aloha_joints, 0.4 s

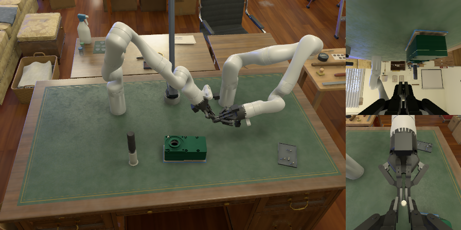R joints 17 35 -45 104 8 21 33, 345 158 197, 0 57 -82, 100 0 0, 17. L joints -55 56 -36 129 -47 50 -21, 346 190 162, 0 -96 -30, 100 0 1, 4. Camera 1457 -208 1349, -70 10 -71, 12 99 2
[-0.951, 0.978, -0.632, 2.247, -0.824, 0.875, -0.365, 0.05, 0.301, 0.610, -0.790, 1.817, 0.134, 0.374, 0.573, 0.20]

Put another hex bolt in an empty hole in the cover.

[-0.951, 0.977, -0.632, 2.247, -0.824, 0.875, -0.365, 0.03, 0.300, 0.609, -0.791, 1.819, 0.134, 0.373, 0.573, 0.00]
